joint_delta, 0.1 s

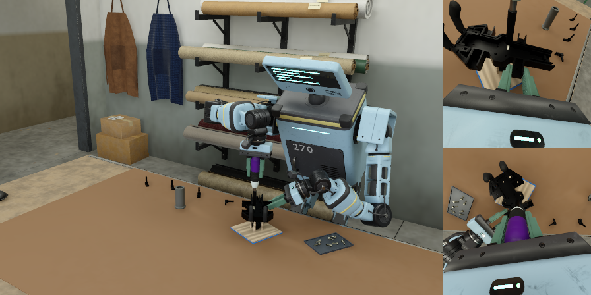R joints 131 20 -87 87 -81 96 -127, 534 -63 229, 2 1 -100, 26 -97 -1, 35. L joints 48 13 -32 122 40 -70 167, 477 -21 91, 43 -75 -50, -87 -50 0, 21. Torso joints 361. Base. Camera 1859 638 822, -80 -51 -31, -54 84 2

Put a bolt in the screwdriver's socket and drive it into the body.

R498499499501498499502466 L500500501500500499502479 B500500500
